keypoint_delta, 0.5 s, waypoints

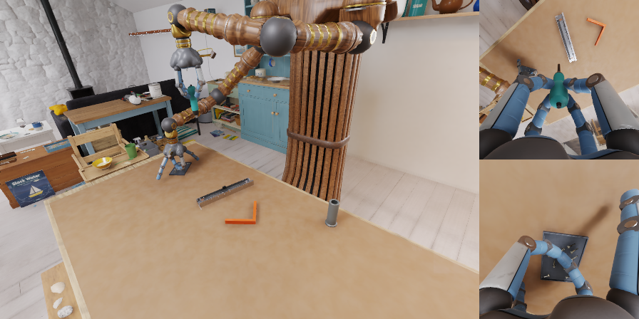R -415 712 1199, 0 100 0, -72 0 70, 0, tips 0 -8 163, 137 0 165, 0 7 163, -136 0 165. L -220 229 1012, 1 100 -1, 82 -1 -57, 29, tips 0 25 177, 25 -1 178, 0 -24 178, -24 -1 178. Base. Camera 737, -4 49 87, 100 7 0

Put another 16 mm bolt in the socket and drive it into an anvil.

R501472499500499500500499500t500501499i503500497m500500499r497500498 L500499500488500508512500492t501474485i455497466m498540472r546499464 B500500500
